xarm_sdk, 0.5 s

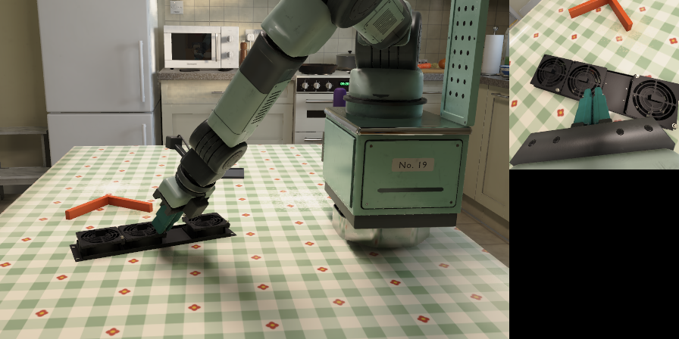R 440 50 45, 46 -44 -77, -70 -71 -1, 6. Camera 362 1009 400, -10 -96 -25, -100 10 1
arm.set_servo_cartesian([439.7, 50.4, 44.6, -179.5, -39.5, -44.7])
arm.set_gripper_position(57)

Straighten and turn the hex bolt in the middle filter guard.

arm.set_servo_cartesian([439.6, 50.4, 50.0, -179.6, -39.6, -44.7])
arm.set_gripper_position(95)
